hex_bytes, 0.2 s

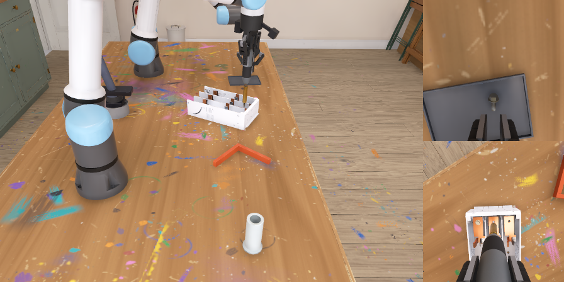R 129 425 1138, -2 100 2, -51 0 -86, 32. L 180 614 1510, 0 100 0, 99 0 -10, 14. Camera 1437, 0 56 83, 100 0 0

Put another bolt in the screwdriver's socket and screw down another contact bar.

7FC7FD84F800800800BCC800800800800800800D60
